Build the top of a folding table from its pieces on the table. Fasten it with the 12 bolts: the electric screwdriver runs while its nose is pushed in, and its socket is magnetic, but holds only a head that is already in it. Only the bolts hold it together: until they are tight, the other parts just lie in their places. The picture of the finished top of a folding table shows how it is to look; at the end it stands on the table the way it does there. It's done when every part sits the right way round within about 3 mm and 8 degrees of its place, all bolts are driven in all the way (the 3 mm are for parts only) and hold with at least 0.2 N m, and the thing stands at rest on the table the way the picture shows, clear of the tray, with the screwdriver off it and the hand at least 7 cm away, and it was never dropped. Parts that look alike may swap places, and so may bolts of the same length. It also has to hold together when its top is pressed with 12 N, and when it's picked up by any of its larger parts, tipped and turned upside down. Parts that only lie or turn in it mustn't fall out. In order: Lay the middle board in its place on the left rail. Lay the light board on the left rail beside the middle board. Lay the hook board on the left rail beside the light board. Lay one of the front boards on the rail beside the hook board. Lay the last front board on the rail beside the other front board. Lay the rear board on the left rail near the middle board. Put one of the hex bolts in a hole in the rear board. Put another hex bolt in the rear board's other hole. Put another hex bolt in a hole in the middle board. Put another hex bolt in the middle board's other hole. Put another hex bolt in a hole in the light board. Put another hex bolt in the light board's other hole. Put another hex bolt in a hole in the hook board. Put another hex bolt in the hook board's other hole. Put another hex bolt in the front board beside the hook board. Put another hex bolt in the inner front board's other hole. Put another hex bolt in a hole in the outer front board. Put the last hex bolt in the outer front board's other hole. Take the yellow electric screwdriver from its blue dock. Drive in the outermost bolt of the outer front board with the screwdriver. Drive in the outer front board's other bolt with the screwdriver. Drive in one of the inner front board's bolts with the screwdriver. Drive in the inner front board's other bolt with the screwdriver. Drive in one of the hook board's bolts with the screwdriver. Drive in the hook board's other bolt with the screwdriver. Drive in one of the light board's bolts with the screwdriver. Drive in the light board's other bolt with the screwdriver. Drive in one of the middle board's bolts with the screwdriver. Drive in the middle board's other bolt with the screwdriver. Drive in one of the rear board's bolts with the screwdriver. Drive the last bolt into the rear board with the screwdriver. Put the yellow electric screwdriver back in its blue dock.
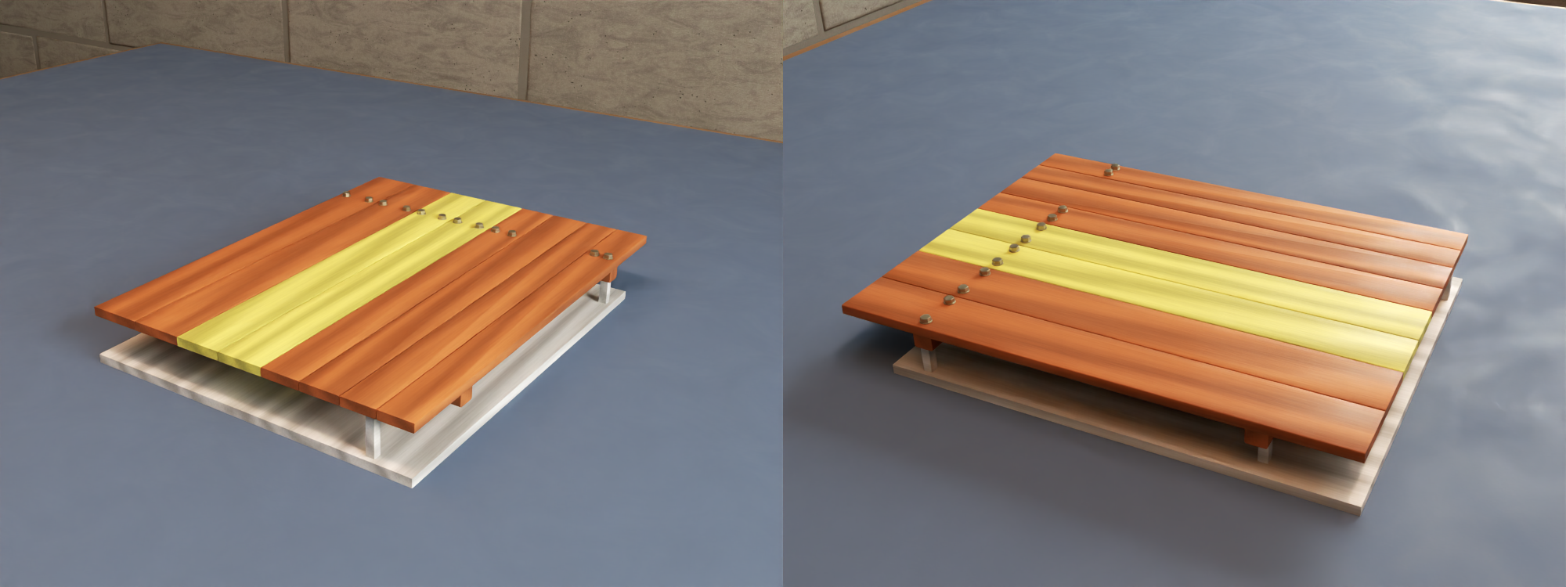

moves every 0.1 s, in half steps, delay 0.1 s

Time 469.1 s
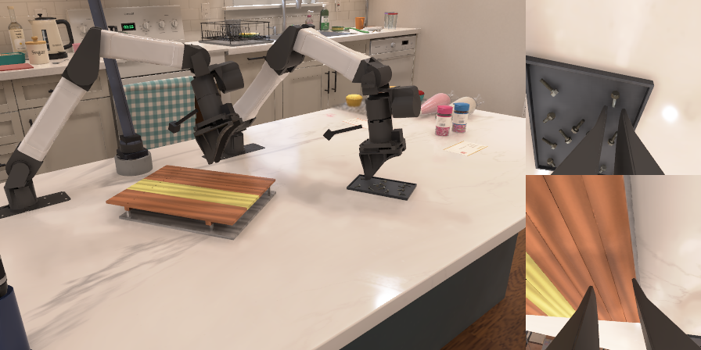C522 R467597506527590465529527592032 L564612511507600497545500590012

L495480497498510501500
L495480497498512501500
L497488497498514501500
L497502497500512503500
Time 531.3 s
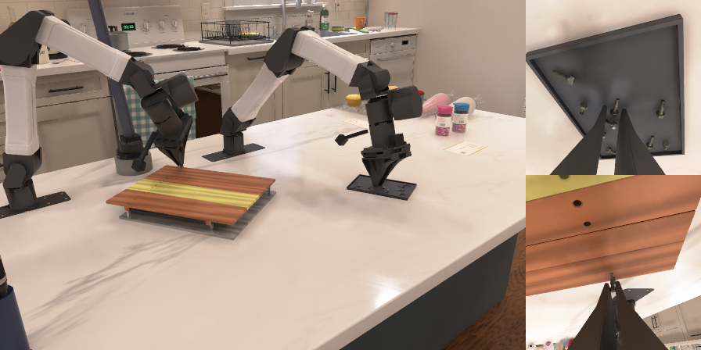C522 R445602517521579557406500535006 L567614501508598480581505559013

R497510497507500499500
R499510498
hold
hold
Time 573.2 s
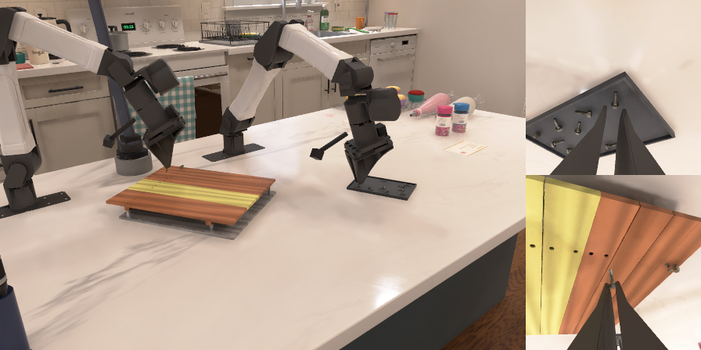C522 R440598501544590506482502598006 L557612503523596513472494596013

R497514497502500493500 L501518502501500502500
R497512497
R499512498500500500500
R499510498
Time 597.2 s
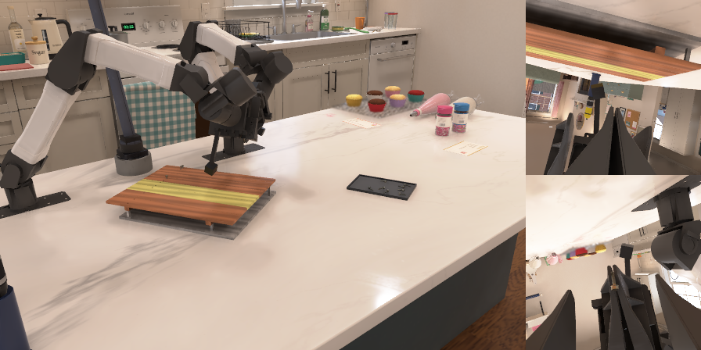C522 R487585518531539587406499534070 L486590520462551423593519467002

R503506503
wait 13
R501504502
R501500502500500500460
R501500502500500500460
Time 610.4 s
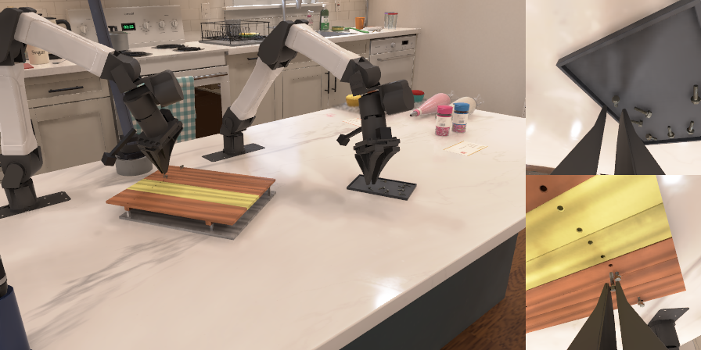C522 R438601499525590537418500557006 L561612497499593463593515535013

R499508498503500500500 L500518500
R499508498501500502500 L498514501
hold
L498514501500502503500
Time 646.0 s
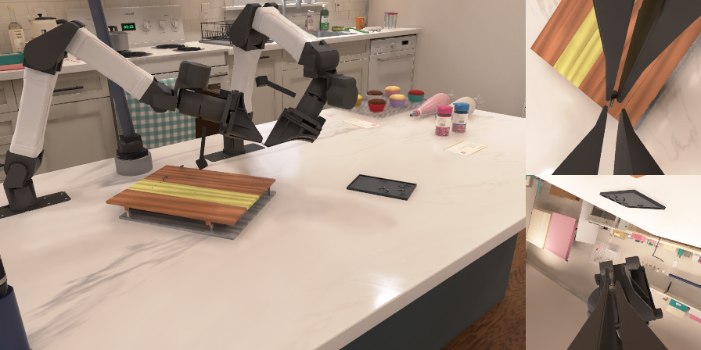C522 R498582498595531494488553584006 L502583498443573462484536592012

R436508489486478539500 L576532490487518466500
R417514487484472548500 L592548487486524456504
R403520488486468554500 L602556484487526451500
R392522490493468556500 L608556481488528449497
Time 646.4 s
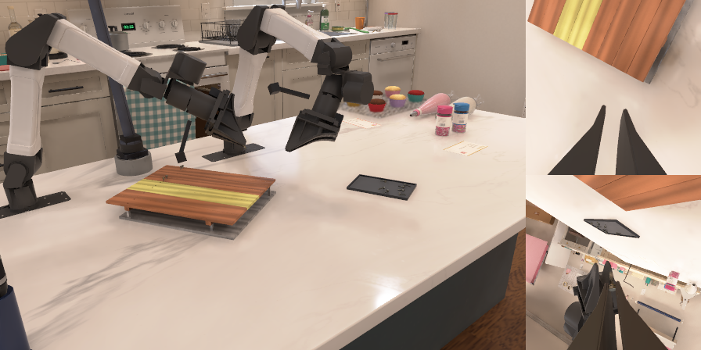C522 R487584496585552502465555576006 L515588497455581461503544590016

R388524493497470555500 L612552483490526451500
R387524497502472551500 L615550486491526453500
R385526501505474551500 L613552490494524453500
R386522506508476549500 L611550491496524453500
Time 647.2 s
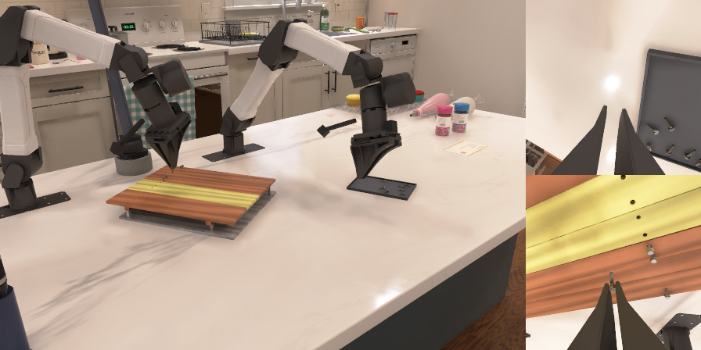C522 R442596495525593526415508552006 L558606492499593463559530575013

R475520505505496512500 L605526499504518459500
R491516502 L585518498504514468500
R497512500 L560510499505510478500
L536506498503506485500
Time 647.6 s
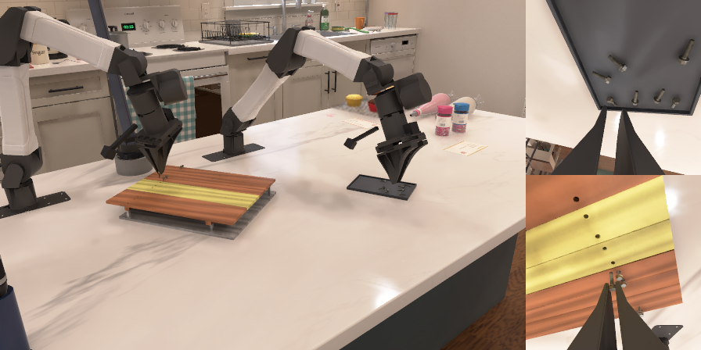C522 R436599496515594530413499549006 L577611492519592466573510567013

L521502497
hold
hold
hold
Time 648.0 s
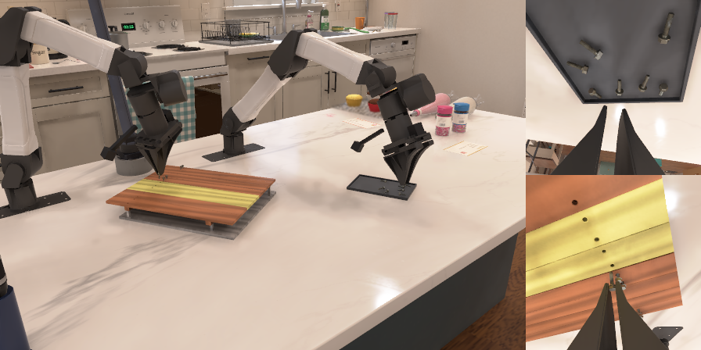C522 R436599496515594530413498549006 L581611492524591465575505565013

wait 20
L502512506
R500502503502500499500 L503514503501498502500
R500500506503500497500 L503518503503496500500
R501504504502500496500 L502524506503494500500
R503506503502500496500 L501530510503492503500
R501508504 L497530505503494503500
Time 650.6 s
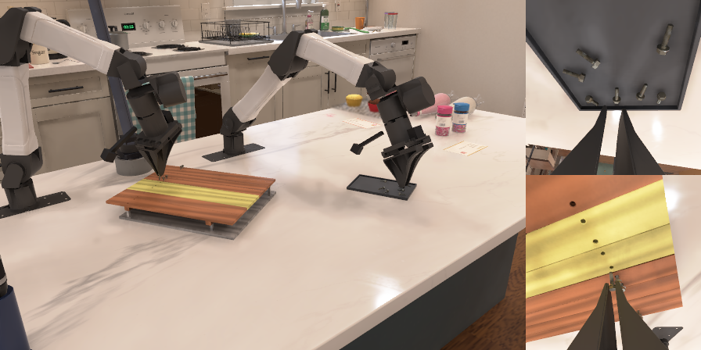C522 R436600496516594531413499548006 L581613492525591467574505567013

R500508506 L498526504503496503500
R498508504 L501524507
R500508503501500502500 L500518506
R500504500 L500518506
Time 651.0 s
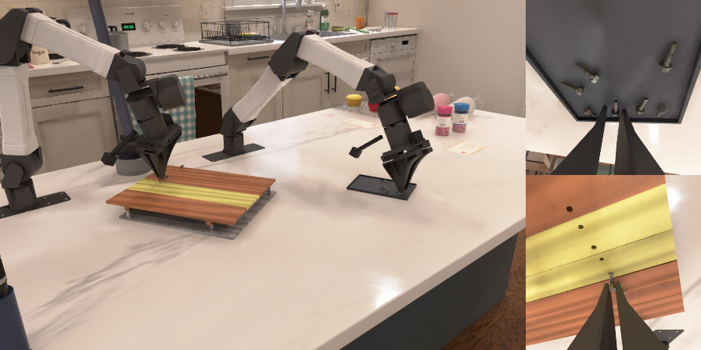C522 R436602497517594531413499549006 L581615493524591467573505569013

R502504499 L500520506504498502500
R503504500
R504502505500500500500
R502500506499500498500 L500518506
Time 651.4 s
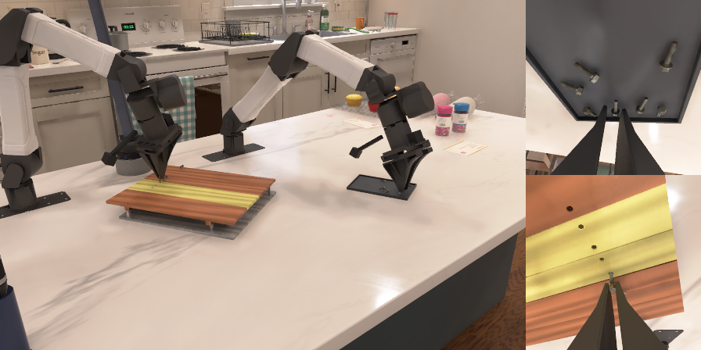C522 R436602497516594531412499548006 L581615492525591467573505569013

R498500501
R493498498502500499500
R493498495
R497502497501500502500
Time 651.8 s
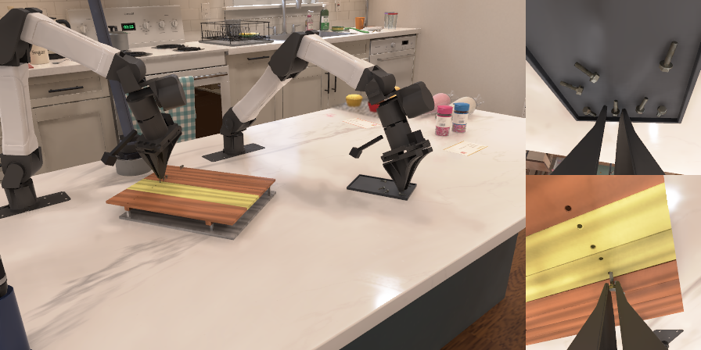C522 R436602496517594531413500549006 L581615492525591467573505569013

R503506497
R504506499
R506504500500500500500
R504502499506500495500
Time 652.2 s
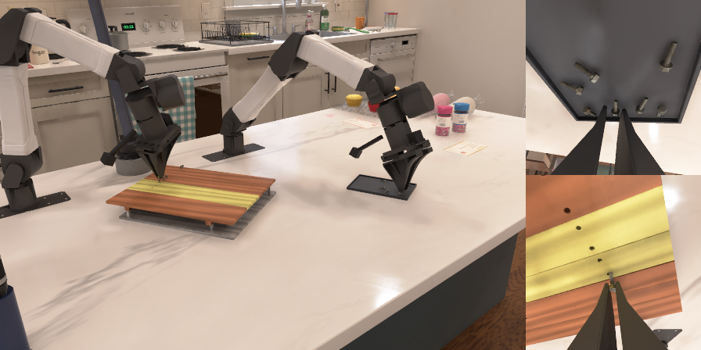C522 R436602497516594531413499548006 L581615492525591467573505569013

R505502496513502491500
R502502499518502487500
R502502499518502487500
R502502499517500486500
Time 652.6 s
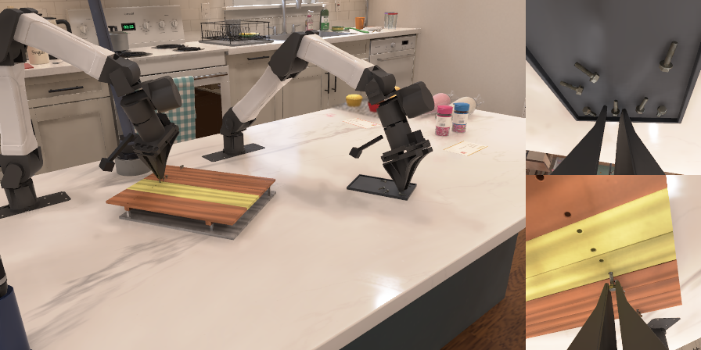C522 R436602496522589539413500550006 L581615492525591467573505569013

R500504500515500487500
R498508501510500494500
R498510501
R498508501501500502500
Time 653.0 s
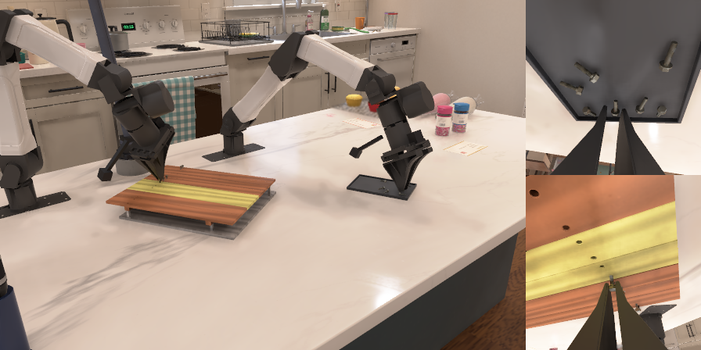C522 R436603497527584547413500550006 L581615492525591467573505569013

hold
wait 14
R500502500 L498516504
R501500502500500500515 L495512504503500503497
R501498502500500500504
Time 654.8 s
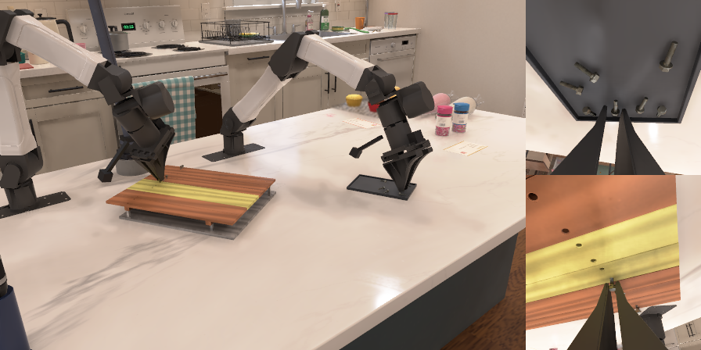C522 R436604497527584547413500550019 L581615492525591467573505569011

L495512504503500503497
hold
L494512502503500503497
L495512504
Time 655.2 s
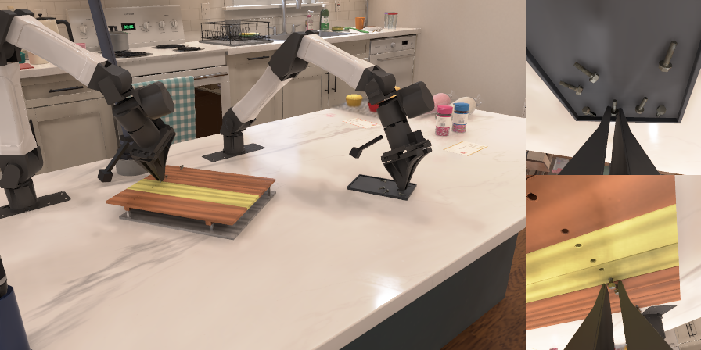C522 R436604497527584547413500550010 L581615492524591467573505568006

hold
L494512502503500503507
hold
hold
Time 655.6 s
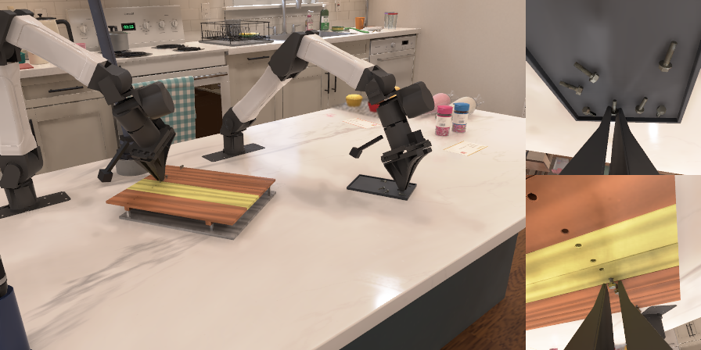C522 R436604497527584547413500550010 L581615492524591467573505568006

hold
hold
hold
hold
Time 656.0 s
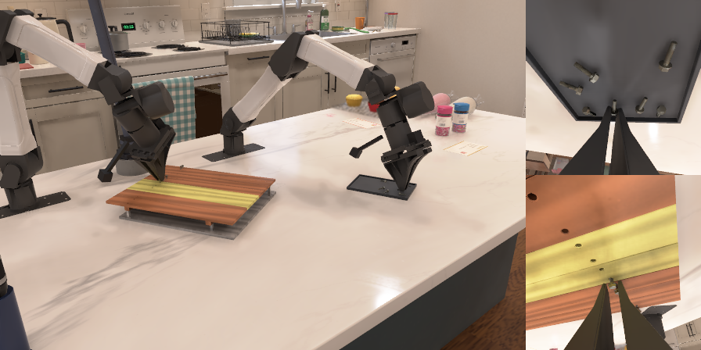C522 R436604497527584547413500550010 L581615492524591467573505568006

hold
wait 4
L495510504
L498500501501500502500
L498490501500500500500
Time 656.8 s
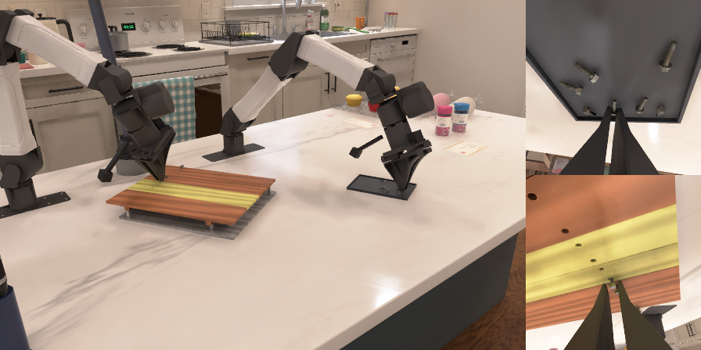C522 R436604497527584547413500550010 L581615492524591467573505568006

L497484503
L494480508
L491474511499500498500
L486472512497502497500
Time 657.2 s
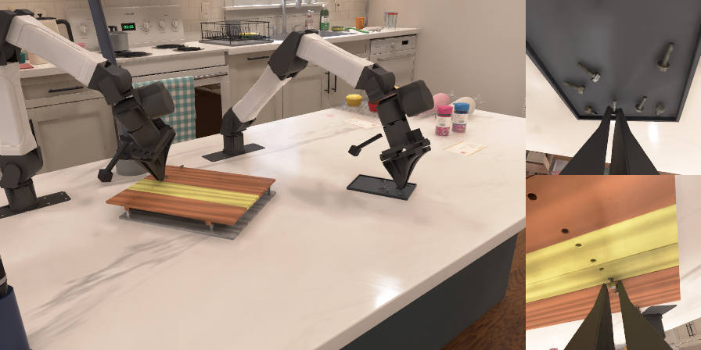C522 R436604497527584547413500550010 L580613493524591467573505568006

L477476520497504497500
L467486529
L456496538
L453502546500502503500
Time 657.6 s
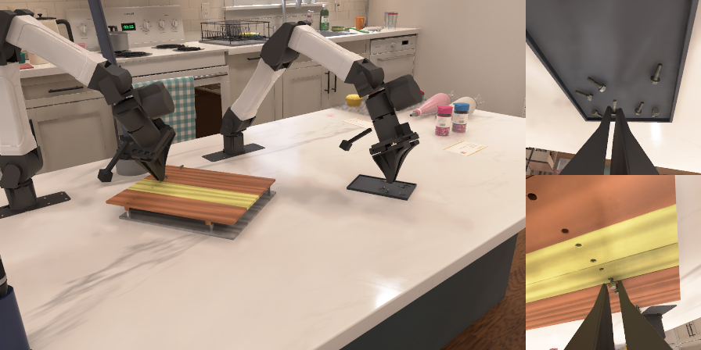C522 R436604497527584547413500550010 L575610497526590465574505567006

L451504547500504503500
L454504545500504500500
L462508533
L473512523
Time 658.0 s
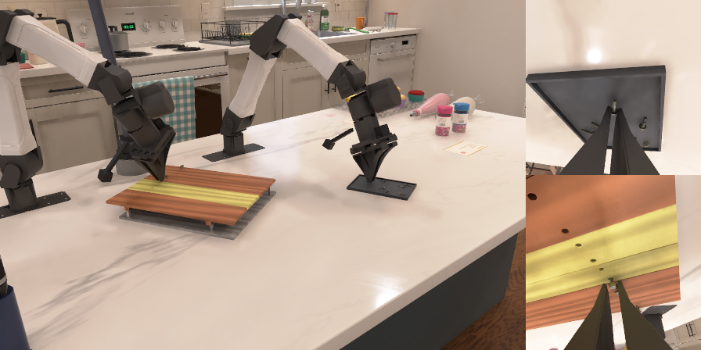C522 R436604497527584547413500550010 L565612506524591466575505566006

L485518513500502503500
L488524510
L492520507503500503500
L497516503
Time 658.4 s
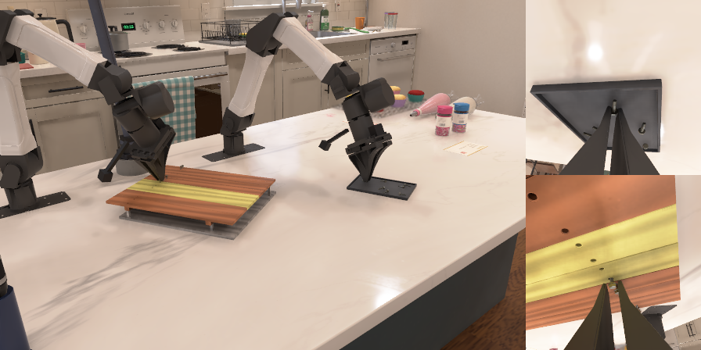C522 R436604497527584547413500550010 L563615508523591465575506565006

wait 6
L501506502
L502500499500500500514
L502498499499500498507
L503498503
hold
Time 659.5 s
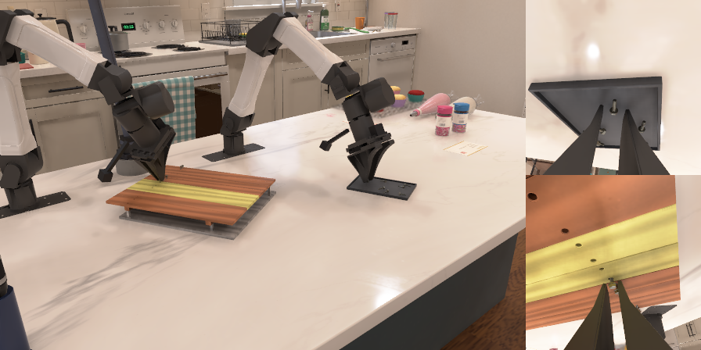C522 R436604497527584547413500550010 L563615508524591465575506566013

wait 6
L500494500
L502490499
L503486500501500502500
L503484497508496506500
L503488497515492514500
L500492500524486522500
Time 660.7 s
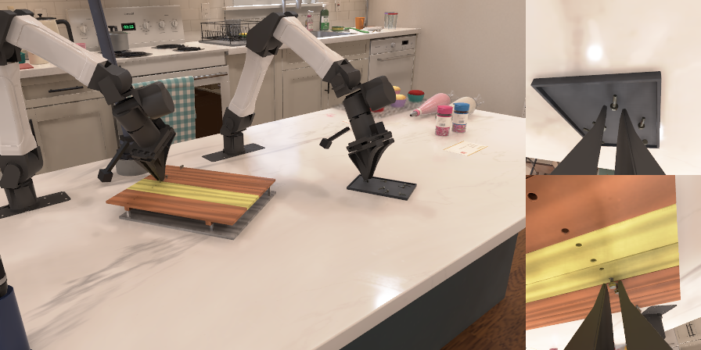C522 R436604497527584547413500550010 L563613508522592467575505566013

L492492507532484528500
L487492509532484525500
L485492510527488519503
L488490510519490513500
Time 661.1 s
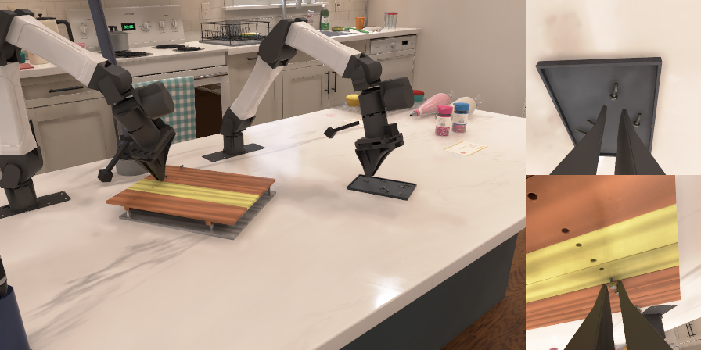C522 R436604497527584547413500550010 L561611509507599489566503575013

L495494507512492508497
L498498504508496503500
L498504501505498503500
hold
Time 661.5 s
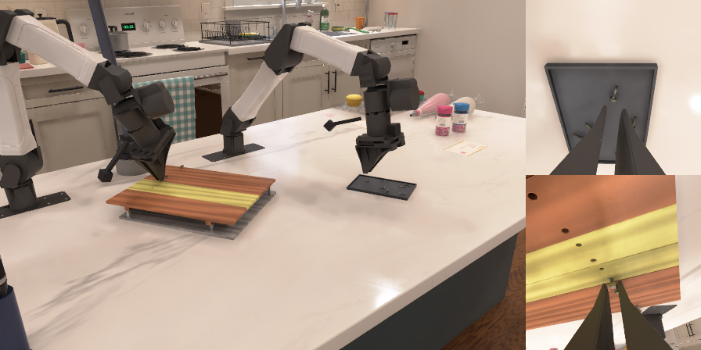C522 R436604497527584547413500550010 L560609511502600497563501578013

hold
hold
L494510505504500502503
hold
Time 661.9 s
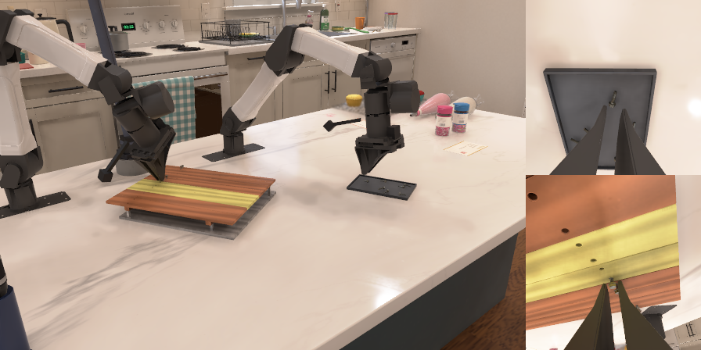C522 R436604497527584547413500550010 L561609510502600497563501578013

L497508503503500503497
hold
hold
hold
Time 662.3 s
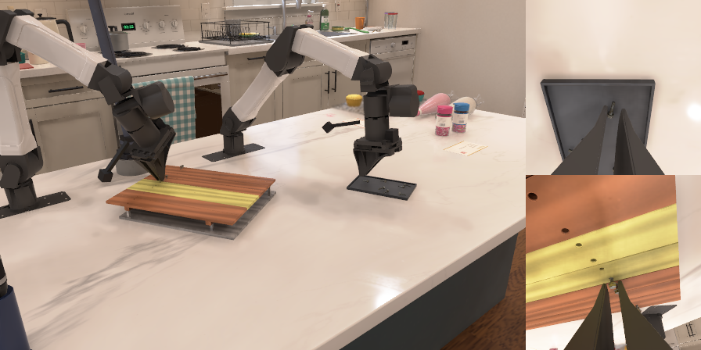C522 R436604497527584547413500550010 L560610511501600498563501578012

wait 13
L497500497499504498500
L499502496497506500500
L499508498497508500500
L497514497497508500500
L497516500
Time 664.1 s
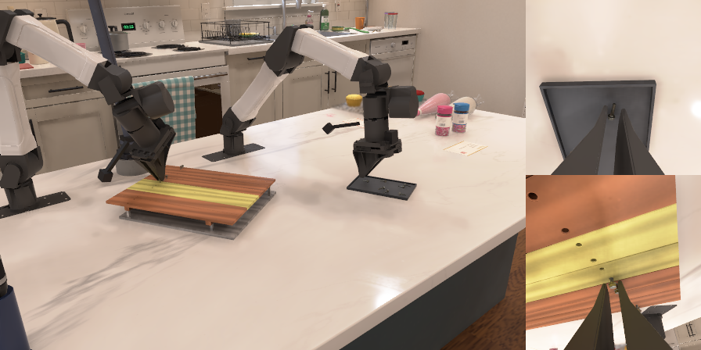C522 R436604497527584547413500550010 L560611510501600497566502575012

L499514498500504500500
L500510500
L499508498
hold
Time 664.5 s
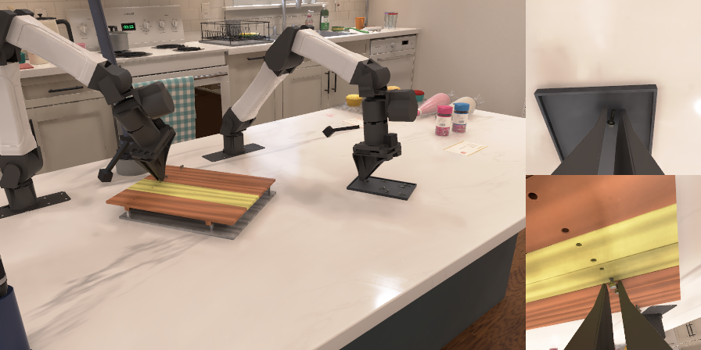C522 R436604497527584547413500550010 L560613511501600497567501574012

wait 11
L500506500500498500500
hold
L496506498501498502500
hold
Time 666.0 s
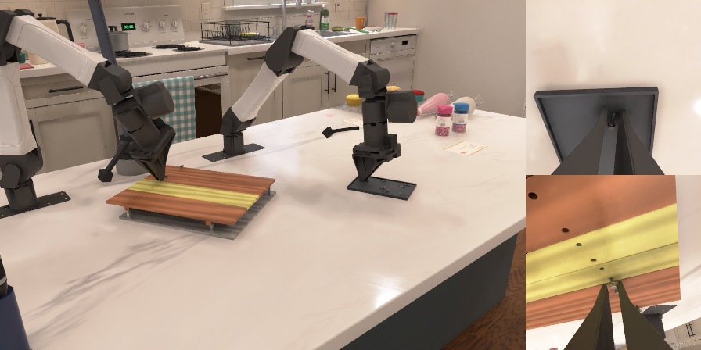C522 R436604497527584547413500550010 L560613511501600497566501575012

hold
L500504500500498500500
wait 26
L498506501501500502497
hold
L498506501501500502497
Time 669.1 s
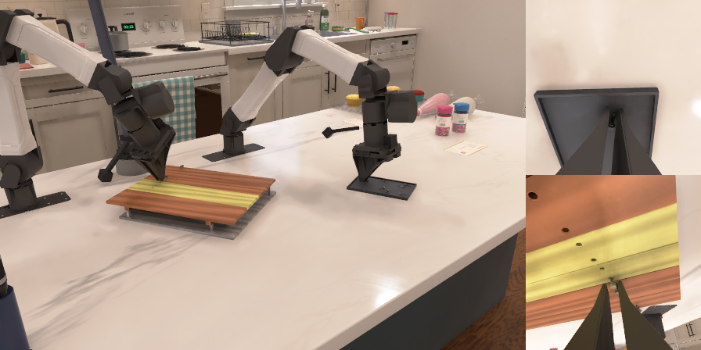C522 R436604497527584547413500550010 L560613511501600497566502575008

hold
L497506500500500500497
hold
hold
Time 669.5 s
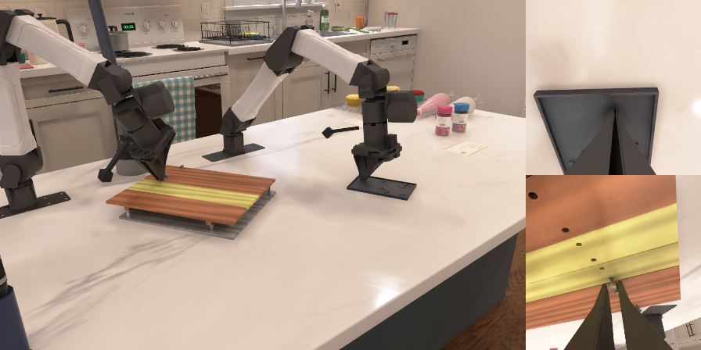C522 R436604497527584547413500550010 L560613511502600497566501575002

L498506501501500502507
hold
hold
hold
hold
L498506501
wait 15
R499502498 L498504501
R499504498 L500502500
L499502498503500500500
L499498498
